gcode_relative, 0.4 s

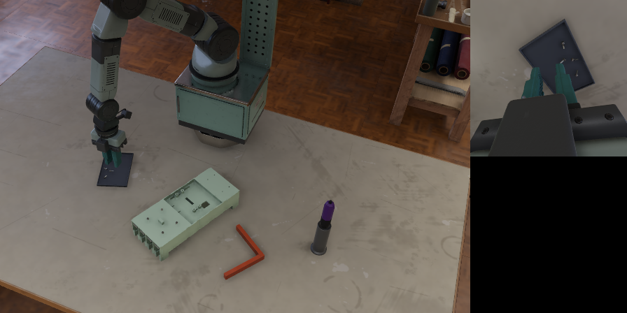R 350 -223 77, 2 3 -100, -1 -100 -3, 22. Camera 1345 531 1347, -66 -23 -72, -37 93 4

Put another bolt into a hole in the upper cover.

G91 G1 X-47.9 Y-35.8 Z-31.2 A-1.3 B0.8 C-14.0 S22.1
